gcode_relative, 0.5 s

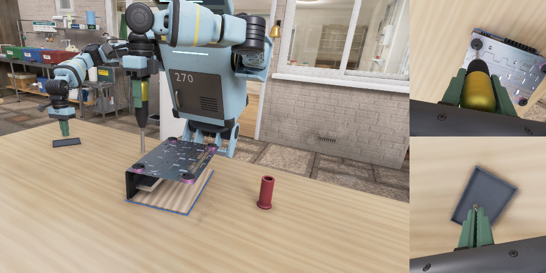R 428 -480 48, 1 7 -100, 12 -99 -7, 2. L 592 104 314, 1 0 -100, -96 -28 -1, 36. Base. Camera 1147 572 480, -84 -41 -35, -45 89 5

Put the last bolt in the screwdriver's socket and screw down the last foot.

T1 G91 G1 X9.4 Y89.4 Z40.8 A12.7 B-4.4 C14.0 S0.0
T2 G91 G1 X-15.4 Y-5.0 Z22.0 A0.0 B0.0 C-1.4 S0.3
